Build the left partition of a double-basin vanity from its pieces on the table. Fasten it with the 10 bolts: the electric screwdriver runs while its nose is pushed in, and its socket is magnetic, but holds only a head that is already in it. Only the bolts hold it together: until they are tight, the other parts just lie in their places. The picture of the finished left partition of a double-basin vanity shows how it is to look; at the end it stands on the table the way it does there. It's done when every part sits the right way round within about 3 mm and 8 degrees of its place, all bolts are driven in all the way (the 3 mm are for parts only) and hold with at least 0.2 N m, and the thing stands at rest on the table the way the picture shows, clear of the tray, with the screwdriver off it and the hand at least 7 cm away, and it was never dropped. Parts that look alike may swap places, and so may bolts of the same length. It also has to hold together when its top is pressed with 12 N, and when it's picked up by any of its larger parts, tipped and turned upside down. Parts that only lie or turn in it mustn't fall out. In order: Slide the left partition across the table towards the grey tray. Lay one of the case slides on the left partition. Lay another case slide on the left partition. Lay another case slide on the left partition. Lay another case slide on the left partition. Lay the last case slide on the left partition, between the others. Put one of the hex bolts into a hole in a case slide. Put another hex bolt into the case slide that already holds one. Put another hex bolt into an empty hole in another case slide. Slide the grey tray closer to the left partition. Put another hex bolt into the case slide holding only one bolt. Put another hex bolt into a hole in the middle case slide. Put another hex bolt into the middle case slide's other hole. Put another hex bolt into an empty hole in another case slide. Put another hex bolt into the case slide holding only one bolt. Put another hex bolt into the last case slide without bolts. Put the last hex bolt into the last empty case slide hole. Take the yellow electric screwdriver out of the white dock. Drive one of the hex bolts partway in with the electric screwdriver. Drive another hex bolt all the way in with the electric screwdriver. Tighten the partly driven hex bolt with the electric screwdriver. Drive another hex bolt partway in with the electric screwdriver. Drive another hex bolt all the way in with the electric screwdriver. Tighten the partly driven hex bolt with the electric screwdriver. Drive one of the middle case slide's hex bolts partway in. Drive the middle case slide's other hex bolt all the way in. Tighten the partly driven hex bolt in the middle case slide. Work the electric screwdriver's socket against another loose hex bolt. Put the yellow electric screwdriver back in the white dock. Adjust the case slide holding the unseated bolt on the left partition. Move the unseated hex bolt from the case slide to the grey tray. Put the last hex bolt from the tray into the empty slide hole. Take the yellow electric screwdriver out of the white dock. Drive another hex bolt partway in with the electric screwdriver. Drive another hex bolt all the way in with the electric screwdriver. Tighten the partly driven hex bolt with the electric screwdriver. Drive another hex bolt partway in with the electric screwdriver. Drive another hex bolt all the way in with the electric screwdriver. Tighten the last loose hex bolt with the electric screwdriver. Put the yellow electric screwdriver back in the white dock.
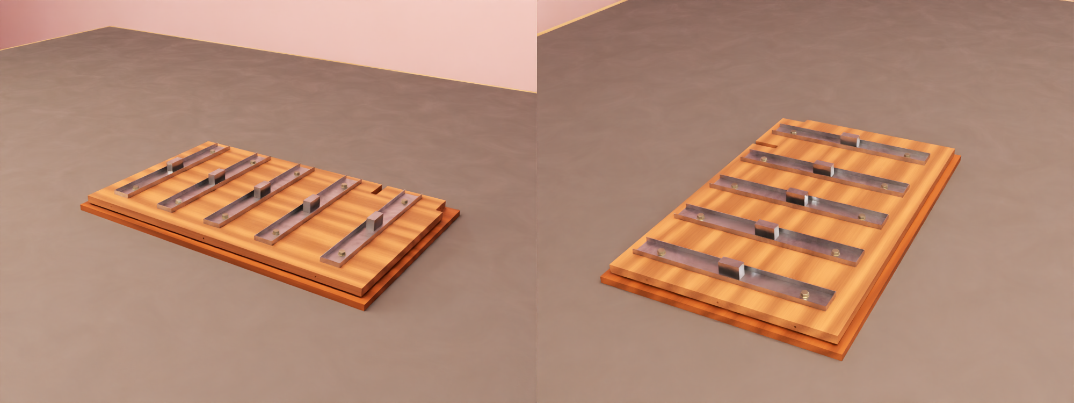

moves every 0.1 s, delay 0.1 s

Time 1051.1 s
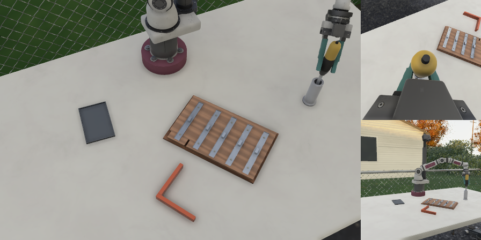C556 R613727448487578439402500520033

R500522500
R500517500
R500512500
R500507500
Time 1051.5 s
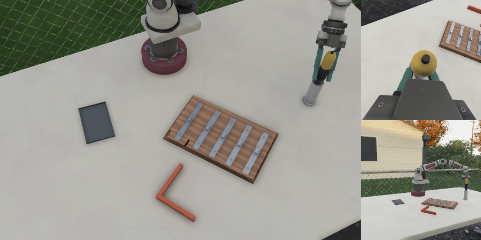C556 R613735448488578439402500520033

R500504501
hold
R501500500
hold
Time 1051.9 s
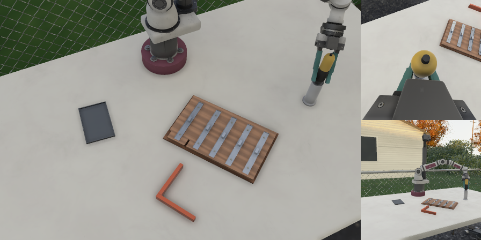C556 R613737448487578439402499520033

R501501500500500499524
hold
hold
R500500500
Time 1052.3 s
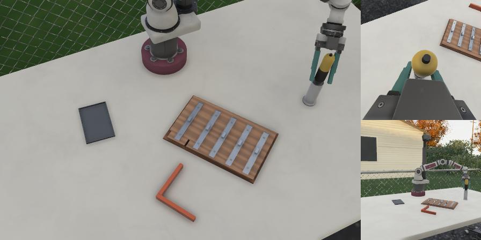C556 R613737448488579439402500520052

hold
hold
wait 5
R500500500500500500506
R501499503
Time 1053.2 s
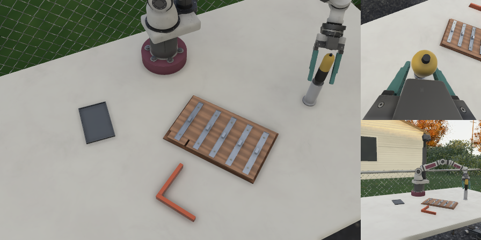C556 R613737448488579439402500520060

R502497508500500500508
R503494516
R504491524
R505489528
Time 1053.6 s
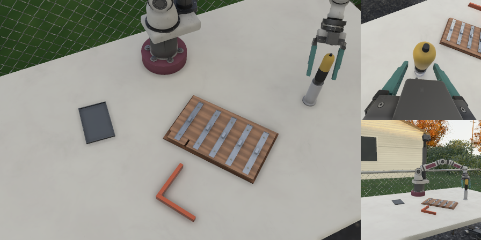C556 R614735453488579439402500519068

R506489529
R505492524501501501500
R504496516501501501505
R502498508
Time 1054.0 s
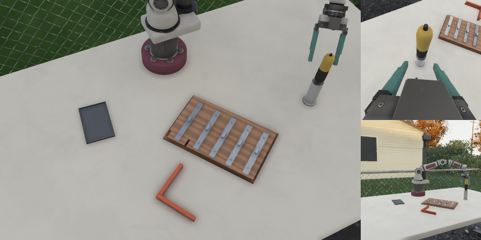C556 R616731464487579440402500520068

R501500503
R500500501500500500497
hold
hold
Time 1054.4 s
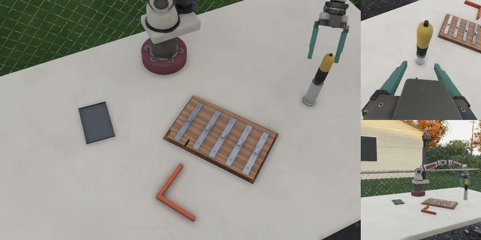C556 R616731465487579440402499520073

hold
hold
hold
hold
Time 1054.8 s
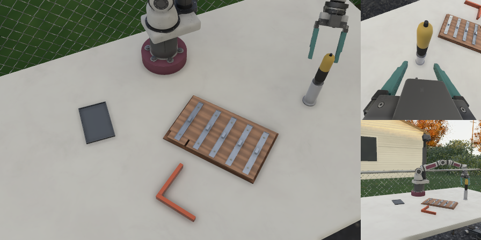C556 R616731465487579440402499520070

hold
hold
hold
hold
